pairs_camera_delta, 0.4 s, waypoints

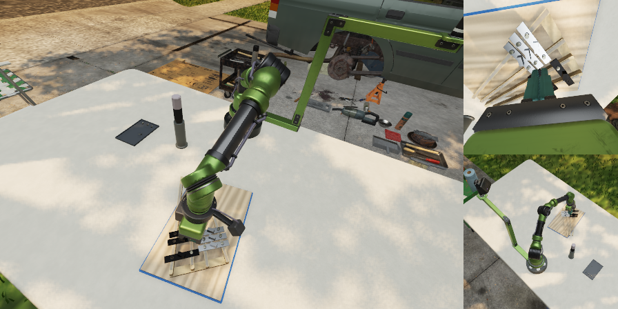R -91 201 518, -18 69 70, -23 66 -71, 6. Camera 562, 8 -72 -69

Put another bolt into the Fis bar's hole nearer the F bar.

position x=+0 y=+3 z=+3 grip=-6
